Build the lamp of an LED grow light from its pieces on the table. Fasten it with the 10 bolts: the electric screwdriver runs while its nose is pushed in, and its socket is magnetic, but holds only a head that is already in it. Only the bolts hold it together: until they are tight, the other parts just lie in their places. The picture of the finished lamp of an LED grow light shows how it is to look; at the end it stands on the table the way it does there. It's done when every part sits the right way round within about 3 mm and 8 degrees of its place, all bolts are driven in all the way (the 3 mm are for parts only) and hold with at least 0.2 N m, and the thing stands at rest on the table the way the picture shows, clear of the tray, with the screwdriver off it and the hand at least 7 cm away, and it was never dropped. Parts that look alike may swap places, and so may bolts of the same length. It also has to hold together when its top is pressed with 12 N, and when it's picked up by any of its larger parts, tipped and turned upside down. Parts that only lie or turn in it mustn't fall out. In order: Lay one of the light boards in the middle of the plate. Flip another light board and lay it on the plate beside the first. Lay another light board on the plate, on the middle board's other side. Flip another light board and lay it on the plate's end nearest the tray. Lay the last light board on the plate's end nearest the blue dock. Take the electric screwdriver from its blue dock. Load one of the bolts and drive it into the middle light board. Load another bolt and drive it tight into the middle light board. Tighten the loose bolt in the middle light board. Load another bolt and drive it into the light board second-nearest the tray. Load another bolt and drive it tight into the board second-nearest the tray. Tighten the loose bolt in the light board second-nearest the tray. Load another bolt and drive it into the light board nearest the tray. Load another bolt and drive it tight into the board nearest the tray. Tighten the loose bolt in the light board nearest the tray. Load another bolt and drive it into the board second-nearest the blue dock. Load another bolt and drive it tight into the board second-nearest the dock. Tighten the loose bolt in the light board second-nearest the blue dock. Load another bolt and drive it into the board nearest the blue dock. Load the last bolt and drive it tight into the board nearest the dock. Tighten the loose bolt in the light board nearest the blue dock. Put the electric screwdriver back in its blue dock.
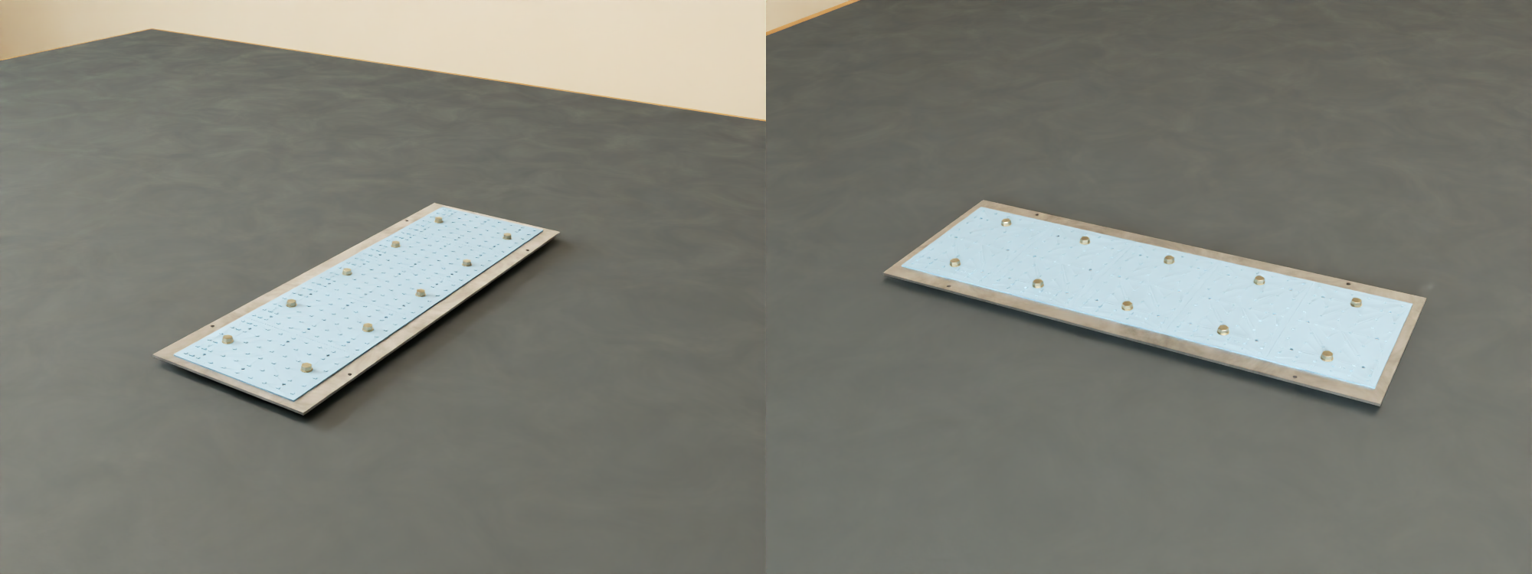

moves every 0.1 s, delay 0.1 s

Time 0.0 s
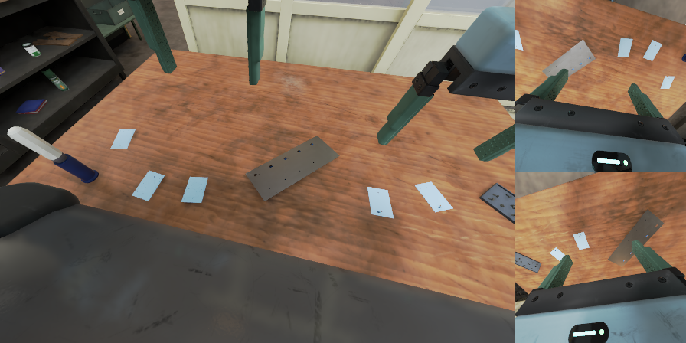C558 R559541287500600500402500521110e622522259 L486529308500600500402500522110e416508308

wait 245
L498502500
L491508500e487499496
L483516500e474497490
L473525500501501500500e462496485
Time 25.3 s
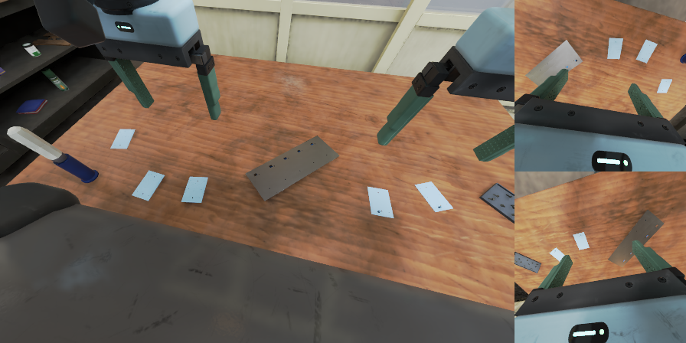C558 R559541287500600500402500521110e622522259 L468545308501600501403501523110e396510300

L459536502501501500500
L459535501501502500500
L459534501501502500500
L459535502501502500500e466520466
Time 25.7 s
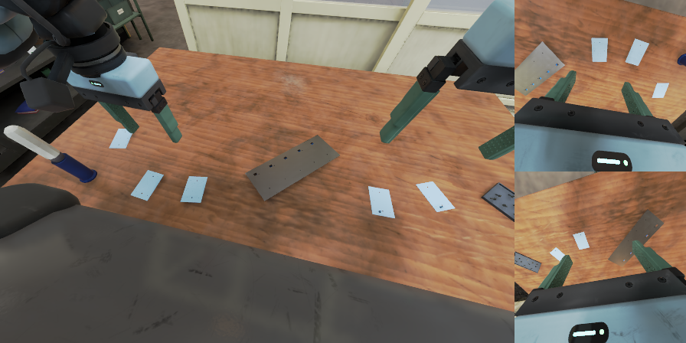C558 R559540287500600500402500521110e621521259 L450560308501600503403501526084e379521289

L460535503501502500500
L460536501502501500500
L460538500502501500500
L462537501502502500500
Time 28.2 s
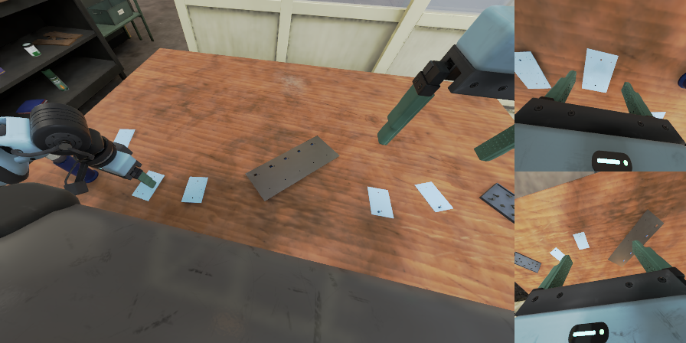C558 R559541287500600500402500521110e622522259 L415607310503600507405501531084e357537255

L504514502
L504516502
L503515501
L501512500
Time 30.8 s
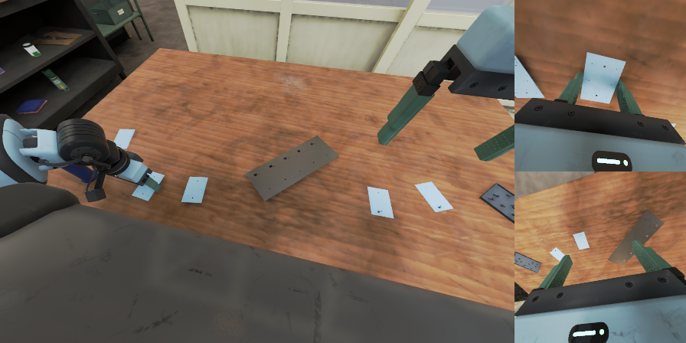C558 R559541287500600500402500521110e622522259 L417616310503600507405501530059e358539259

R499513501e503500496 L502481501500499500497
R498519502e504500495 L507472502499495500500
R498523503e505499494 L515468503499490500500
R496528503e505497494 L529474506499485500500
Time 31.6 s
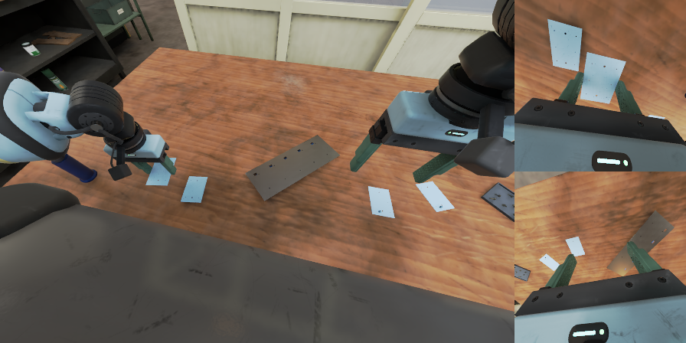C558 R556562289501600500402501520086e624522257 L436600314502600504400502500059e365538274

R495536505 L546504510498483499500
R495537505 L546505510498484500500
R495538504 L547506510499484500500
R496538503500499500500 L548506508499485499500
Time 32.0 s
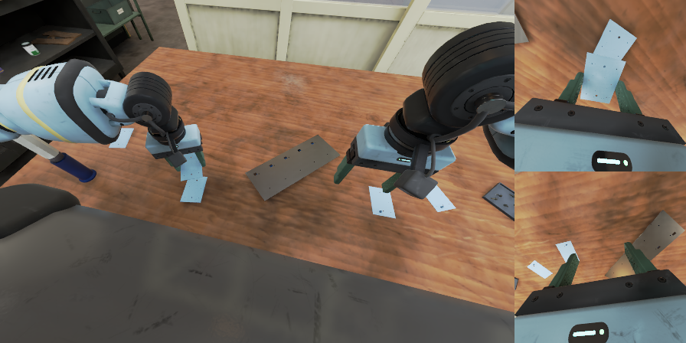C558 R554577291501600500402501521084e623529259 L456600318501600502403501474059e380540293

R496536502 L549505508499486499500
R496531502e498514501 L549504509499487500500
R497527503 L547503510499488500500
R498521503 L540501508500491500500
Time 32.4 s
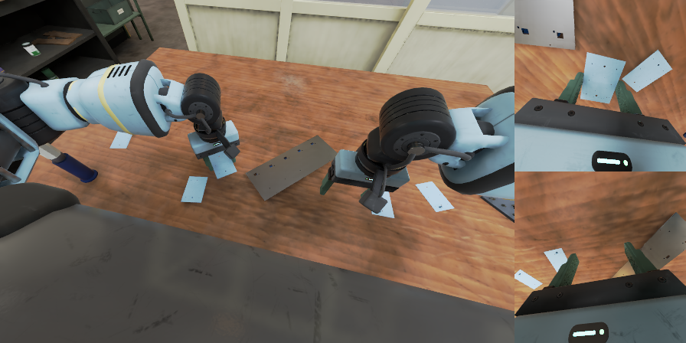C558 R552595293501600500402501520084e622540261 L480604324500600500412501452059e404545308

R498518501 L530502505500494500500
R498511501 L521500504501496499500
R498508499 L513500503500498499500
R499504500 L506499502
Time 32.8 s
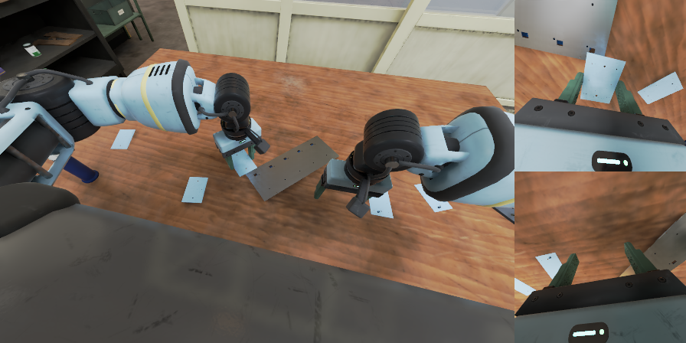C558 R552601293501600500402501520084e621543261 L490605325501600500415501447059e413546311

hold
L500500500
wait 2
B500499500
B501495500
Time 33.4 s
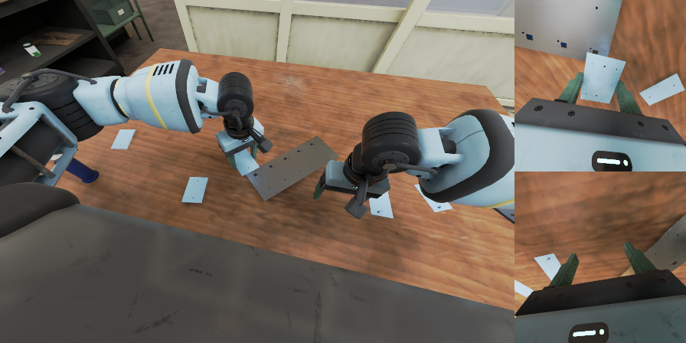C558 R552602293501600500402501520084e621544261 L491605325501600500415501447059e415546312

B503488500
B505481500
B507475500
B508471500
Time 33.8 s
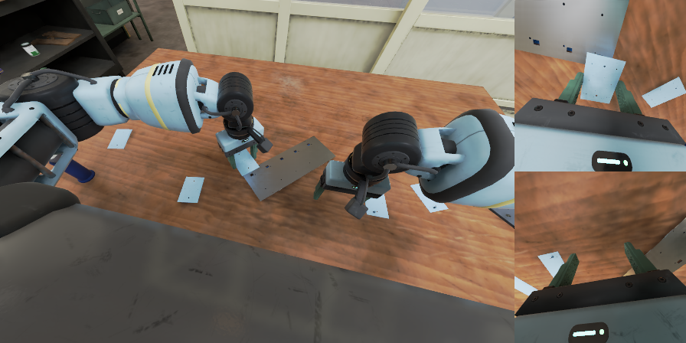C558 R552601293501600500402501520084e623544261 L491605325501600500415501447059e416546312

B509469500
B509467500
B509466500
B509467500
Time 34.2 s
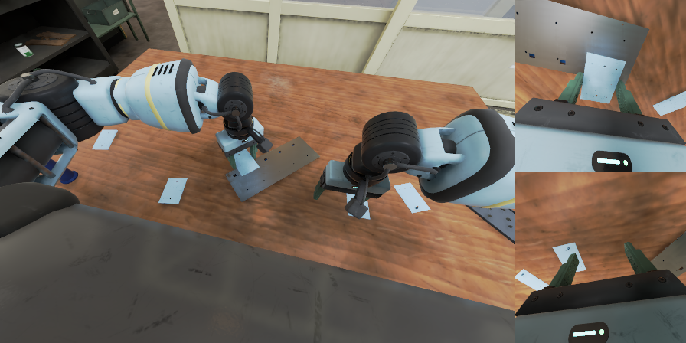C558 R552601293501600500402501520084e621544261 L491605325501600500415501447059e415546312

B509469500
B508472500
B506477500
B505483500
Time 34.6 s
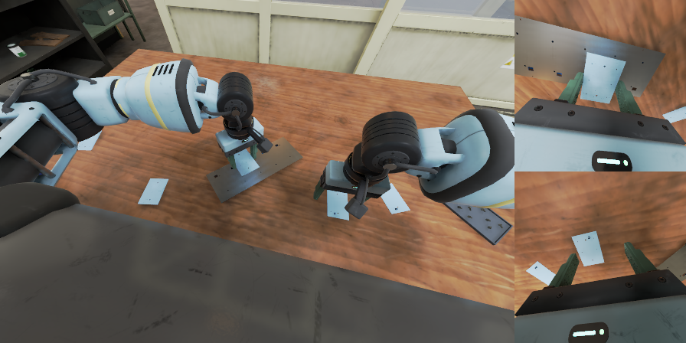C558 R552602293501600500402501520084e621544261 L491605325501600500415501447059e414546311

B503489500
hold
hold
hold
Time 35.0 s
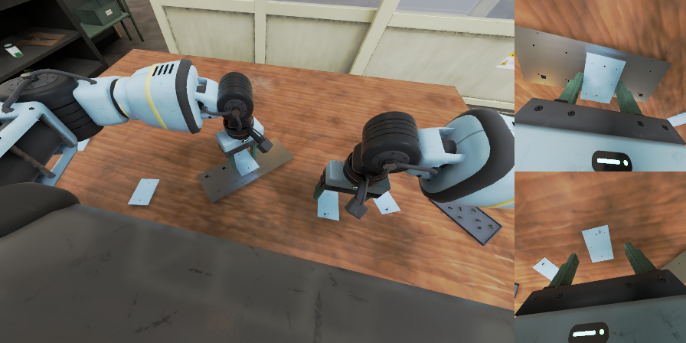C558 R551602293501600500402501520084e621544261 L490605325501600500415501447059e414546311

hold
hold
hold
hold
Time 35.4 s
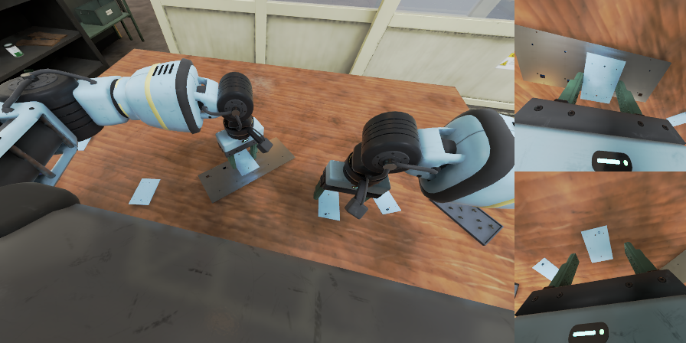C558 R552601293501600500402501520084e621544261 L491605325501600500415501447059e414546312

hold
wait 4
R501503501 L501502501
R503509504 L503509504
R505514505 L504514506
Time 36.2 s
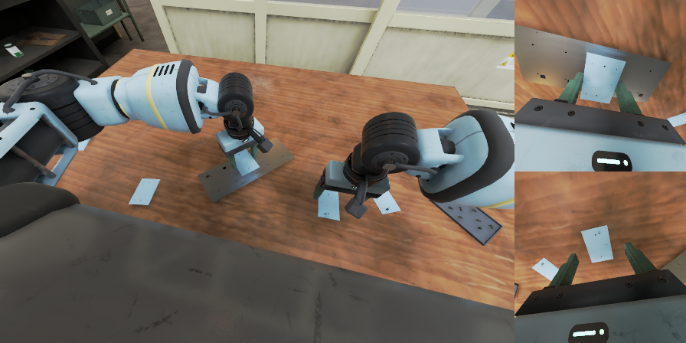C558 R552602294501600500402501520084e621544261 L491605326501600500415501447059e415547312

R503515503 L502514504
R501512501 L500511501
hold
hold
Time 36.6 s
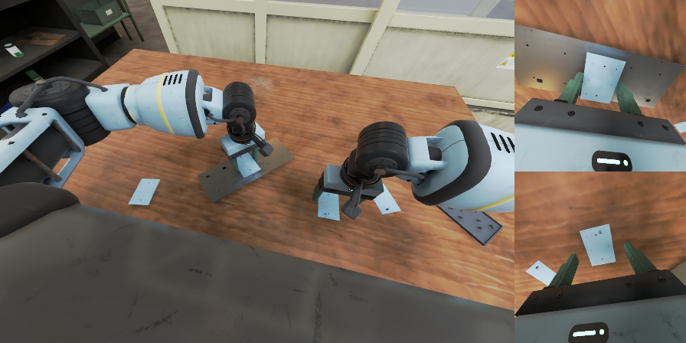C558 R553608295501600500402501520084e621547261 L492611327501600500415501447059e416549312

hold
R500500500
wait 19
L501501500
L504505502500499501500
L506508504
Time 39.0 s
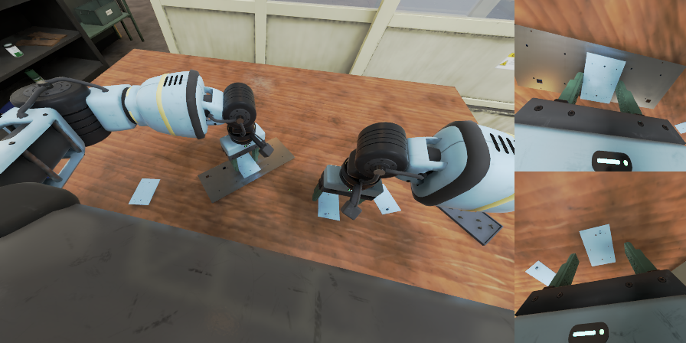C558 R553608295501600500402501520084e621547261 L492611327501600500416501446059e416550312

L505508503
L502507501
L500505500500499500500
L500503500
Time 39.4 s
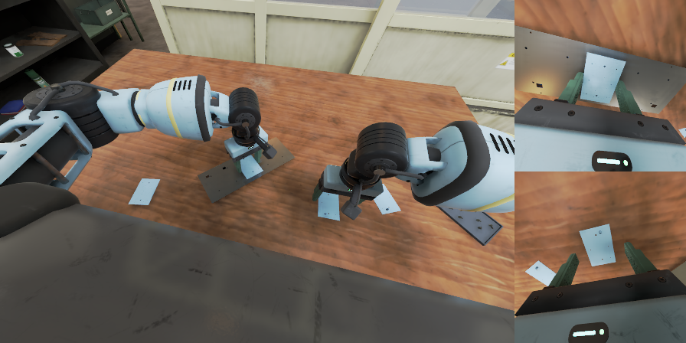C558 R553608295501600500402501520084e621547261 L494614328500600500416500446059e419551312

L500501500500500500500
hold
hold
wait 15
L500500500500500500509
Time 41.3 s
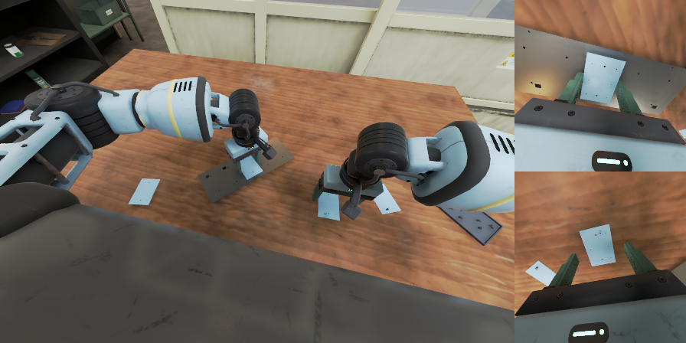C558 R553608295501600500402501520084e621547261 L494615328500600500416500445059e419552312

hold
hold
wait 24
R500501500
R502508502
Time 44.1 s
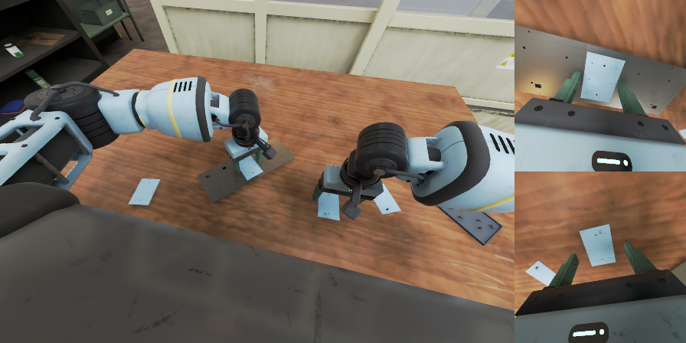C558 R553608295501600500402501520084e621547261 L494615328500600500416500445068e419552312

R503516504
R503517504
R502514503
R500511501
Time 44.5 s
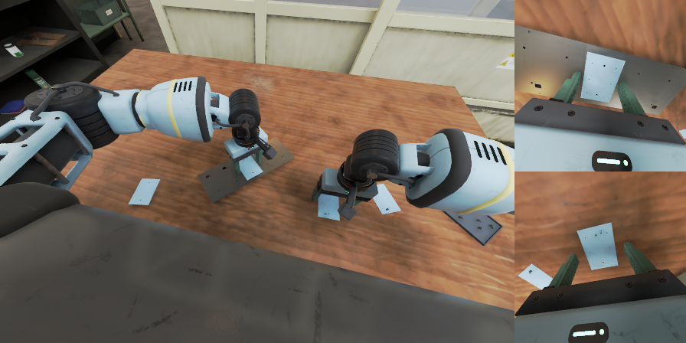C558 R554615296501600500402501520084e621550260 L494615328500600500416500445068e419552312

R500509500
R500506500
R501504500
hold
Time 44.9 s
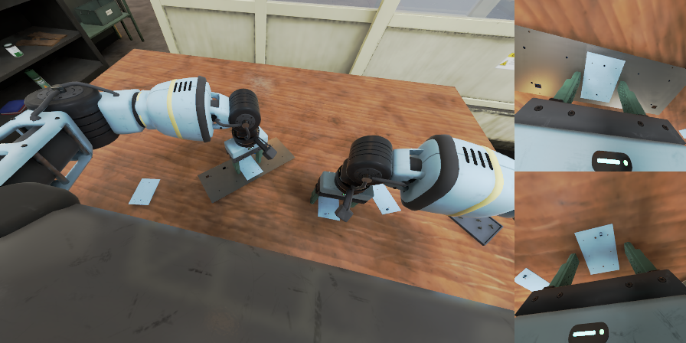C558 R554617296501600500402501520084e621552260 L494615328500600500416500445068e419552312

hold
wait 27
R500502500499500500473
hold
hold
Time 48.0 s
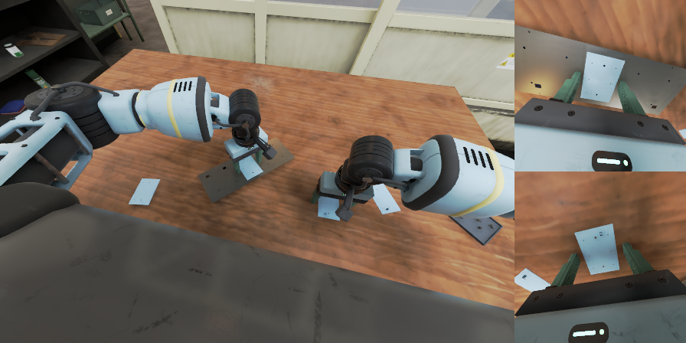C558 R554617296500600500402500520065e621552260 L494615328500600500416500445068e419552312

hold
R500501500
R500494500 L500496500
R500484500500501501497 L500490500
R497477502501510507500 L501484500499500496500
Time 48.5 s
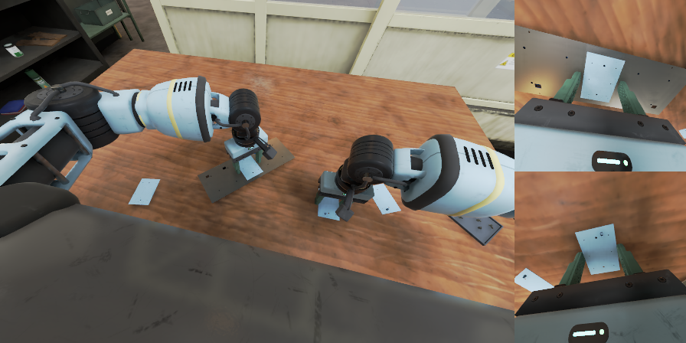C558 R554616296500600499402500520059e621551260 L494614328500600500416500445068e419551312

R494476504502522514500 L503481498498500492500
R493478505500529519500e517498479 L507479496496500485500
R492480506498531521500 L510478494495500479500
R491481508496531522500 L511480493494501476500
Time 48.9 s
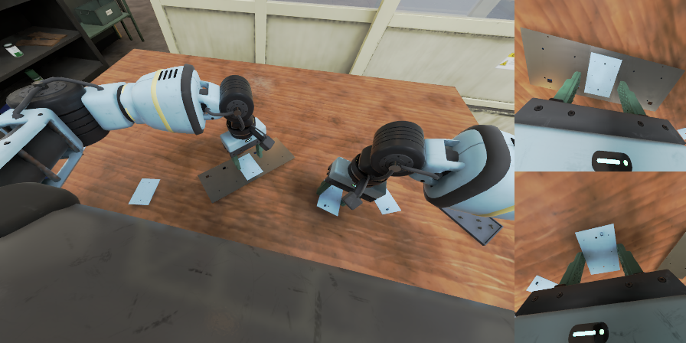C558 R552606298482598503413483546059e626549254 L495606327512599497417509445068e413550311

R490482509494530524500 L512481493494501475540
R490483509491530525500 L514481493494500474500
R490483509489529525500 L514480492494500474500
R490483509487527525500 L513480492494500474500e480513485
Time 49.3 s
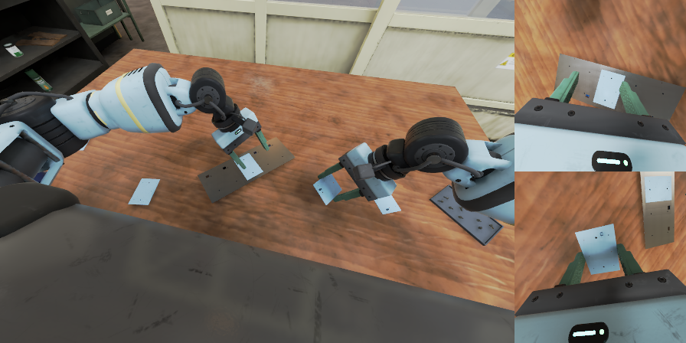C558 R548599301452587509452465581059e631552245 L500597324547587489424534444082e402554305

R490483508485524525500 L513481492494500474500
R490483508482523526500 L514481492494500474500
R490483509481522526500 L514481492494501475500
R490483509480519527500e501509492 L514481492494501475500
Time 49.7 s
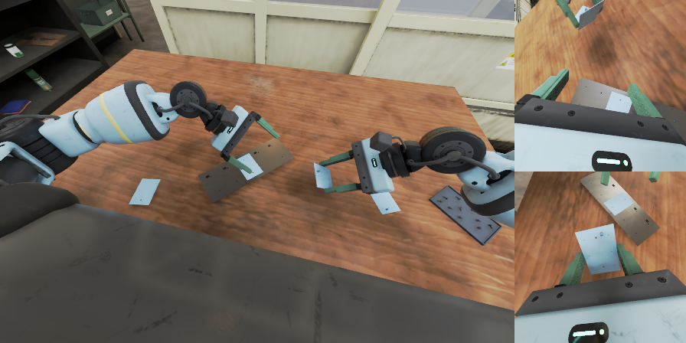C558 R543591305427567514499478598059e634556239 L506589321577561482442555440108e394562299

R490483508478517527500 L514481493494500474500
R490484508476515527500 L515482493494500474500
R489484508476512528500 L516483493495500475500
R487485508475510528500 L517486494495500478500
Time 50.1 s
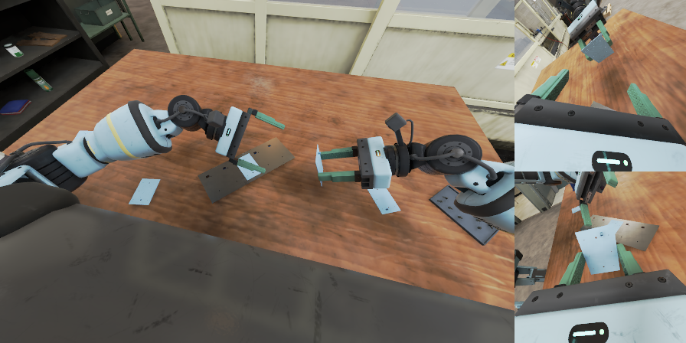C558 R538583309409536519528523593059e633563236 L513580318595522478469569434108e395578291

R487485508475508527500 L517490495496500481500
R487487507478505524500 L517494496497500488500
R488491506483502519500 L515498496
R488495504489501513500 L512500497
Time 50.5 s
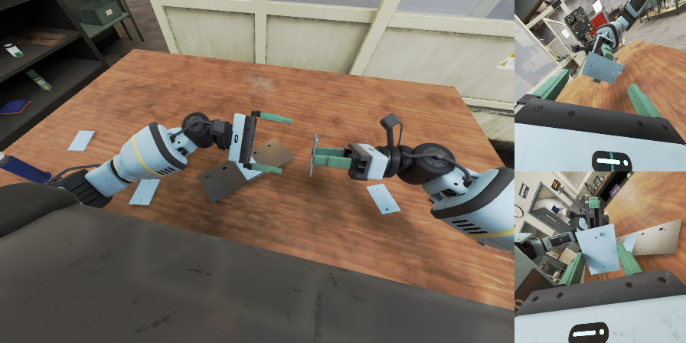C558 R533577312402507521520563575059e628572237 L520576316597499478485571431108e402587288

R490498503494500507500 L508500498e504498505
R494499501 L504500499
hold
R500500500500500500500
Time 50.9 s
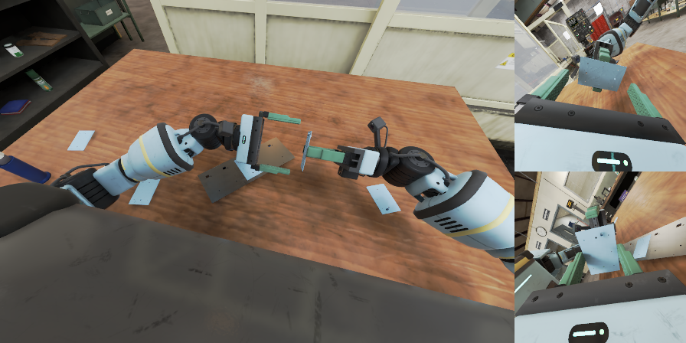C558 R529576313402500520514571569059e626575238 L523576315597499477485571431108e404587289

R500500500
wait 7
L504500499
L512500497
L519500495
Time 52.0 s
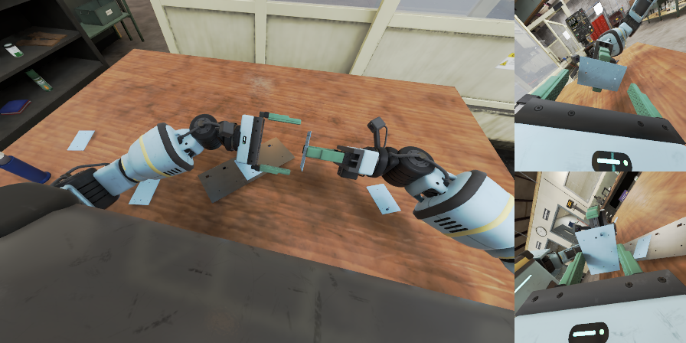C558 R529576313402500520514571569059e626575238 L524576315597499477485571431108e405587290

L517500496500499499500
L508500498
hold
hold
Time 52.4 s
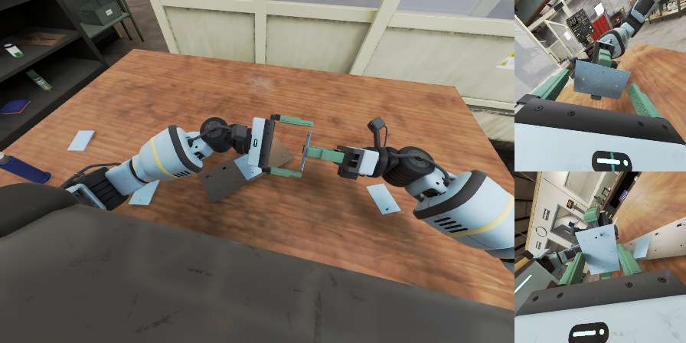C558 R529576313402500520514571569059e626575238 L530576313598498478486571431108e408588290

hold
hold
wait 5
L500500500500500500479
hold
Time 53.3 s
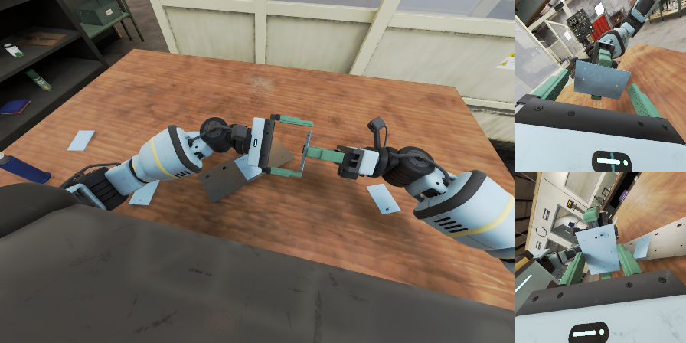C558 R529576313402500520514571569059e626575238 L530576313598498478486571431107e408588290

hold
hold
hold
L500500500500500500497
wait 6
R500500500500500500513
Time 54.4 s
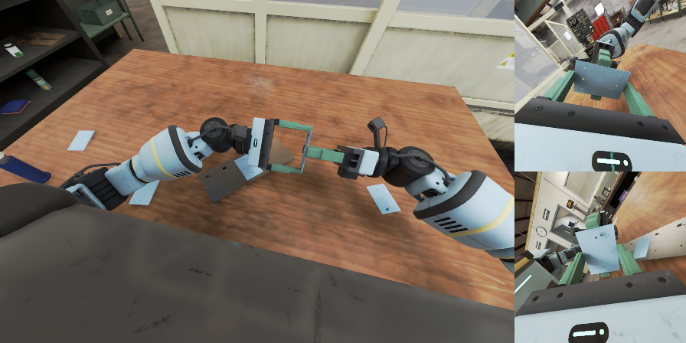C558 R529576313402500520514571569059e626575238 L530576313598498478486571431089e408588290

hold
hold
hold
R504500499 L496501501499500501500
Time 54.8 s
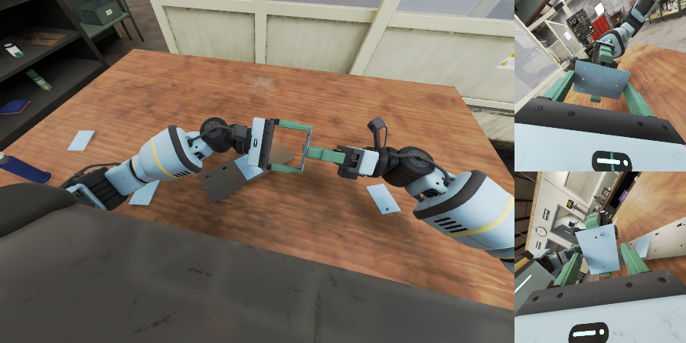C558 R529576313402500520514571569072e626575238 L530576313598498478486571431089e408588290

R510500498500500499500 L489502503498500503500
R516502496499500495500 L484504506494500510500
R520505494497500488500 L483508508487499520500
R524508492495500481500 L483513511483496528500
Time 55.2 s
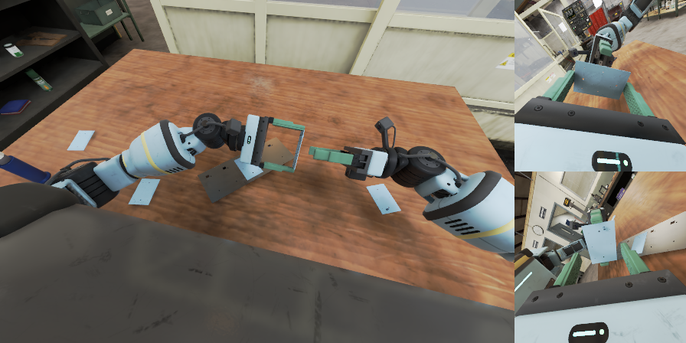C558 R534576312402505520518570569072e628573236 L525577315597507478478563426089e404584291

R524510490494500475500 L484517513481493531500
R524512488494500472500 L486518515481491532500
R524512488494500471500e511459498 L487518516482489533500
R525512488493500471500 L488518517483485533500e512462518
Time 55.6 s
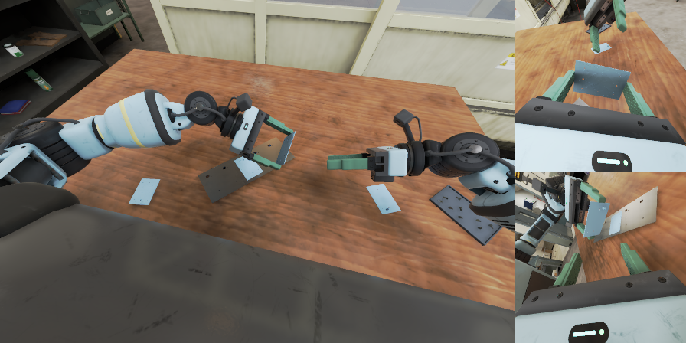C558 R545581307411542519544564563072e636556234 L518585321587545481466526410089e399563301

R525512488493500471500 L489518515485483532500
R525512487493500471500 L489518515486481532500
R525510488493500470500 L489517515488479531500
R526509488493500471500 L489518514491477530500
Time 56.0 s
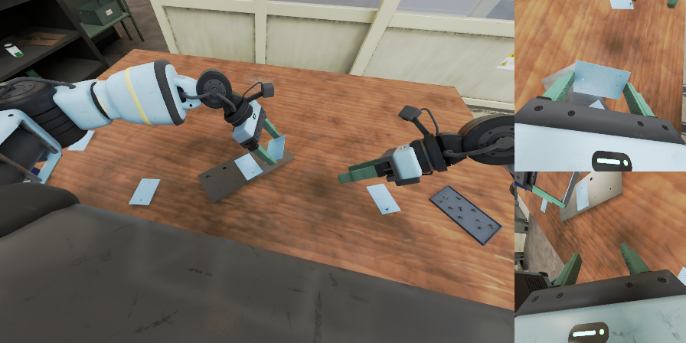C558 R555586302438577513568545557072e638543234 L513592327561578486487493401089e406548308

R527508487493500471500e495480514 L490519514494476530500
R527508486493500472500 L490520514496474530500e538477511
R527507486494499474500 L490520513498473528500
R524506487495499479500 L491519511501476525500
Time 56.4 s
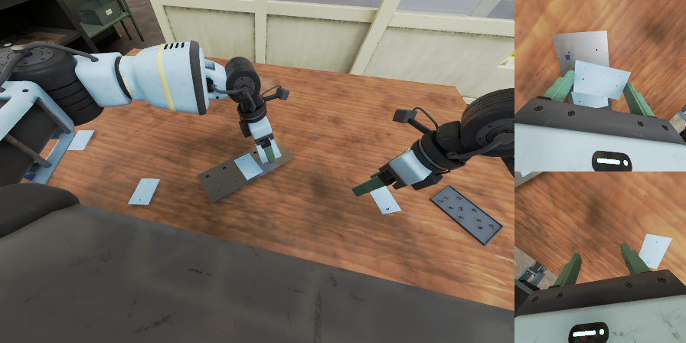C558 R567589296476597505582518554072e636535239 L509600333525597495530487405089e420538314

R519505489496500484500 L493519507502481520500
R515504492497500489500 L496517504502487513500
R511503494498499493500 L498515502501494506500
R507502496498499496500 L499511500
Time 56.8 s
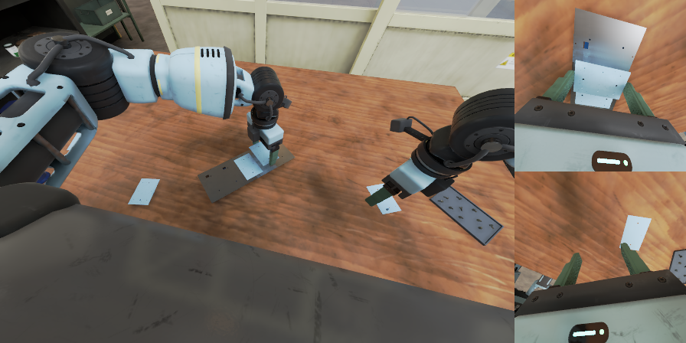C558 R576592292498600500584502554072e635532241 L506609336500600500555500416089e434536315

hold
hold
R500500500
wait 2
L500501500
hold
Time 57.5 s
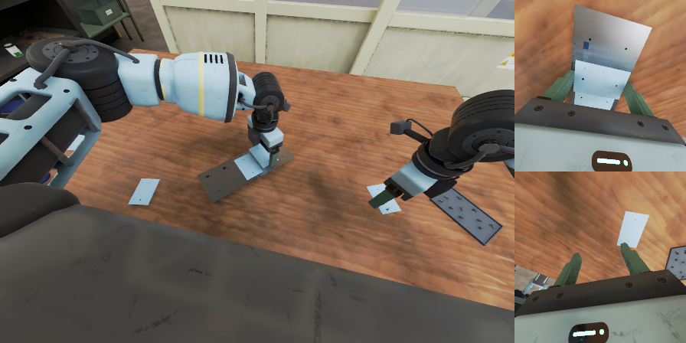C558 R577592292500600499584501554072e635532241 L506610336500600500554500416089e434537315

hold
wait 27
L501502500
L501507501501500501500
L500509501
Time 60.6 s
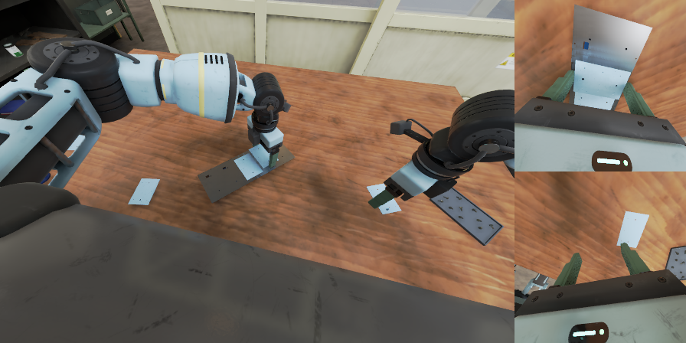C558 R577592292500600499584501554072e635532241 L506611336500600500554500416089e434537315

L500508501
L500505501
L500504500
hold
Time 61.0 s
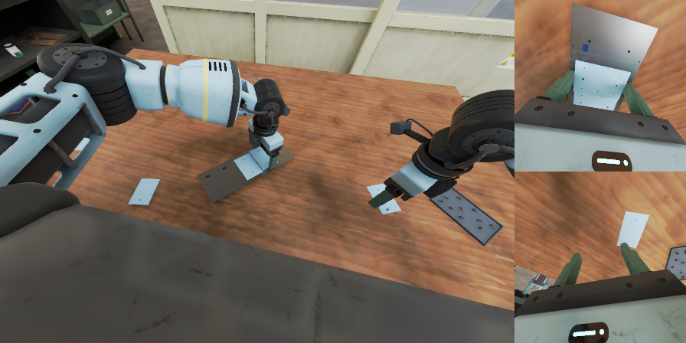C558 R577592292500600499584501554072e635532241 L506614336499600501554501416089e435539315

L500501500
hold
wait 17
L500501500500500500509
hold
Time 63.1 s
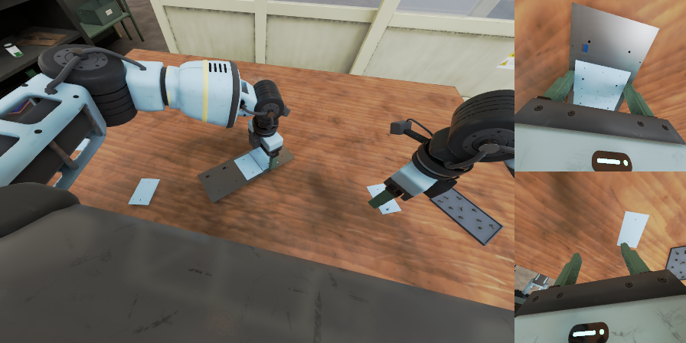C558 R577592292500600499584501554072e635532241 L506615336499600501554501416089e435539315

hold
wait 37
L501498500
L501490500
L498480499500499500500
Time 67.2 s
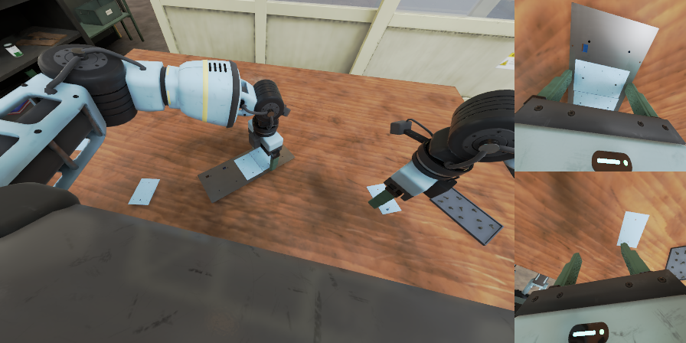C558 R577592291500600499584501554072e635532241 L506614336499600500554501416098e435539315

L489471496500494500500
L478468492499490500500
L466471488499488500500e464479495
L457477485499487500500
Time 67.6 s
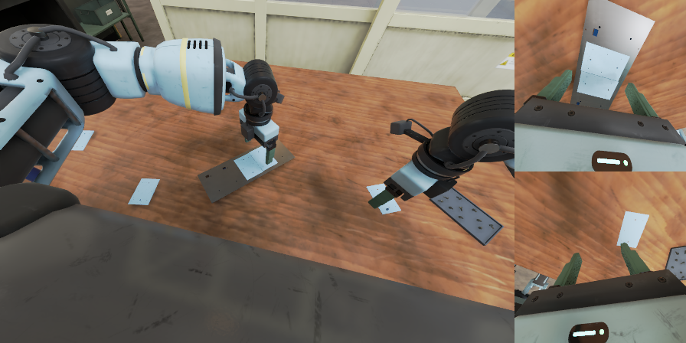C558 R577592292499600499584501554072e635532241 L500602334500600500562500422098e429533315

L454482485499486500500
L452487484498486501486
L451490484498487501500
L450493484498487501500
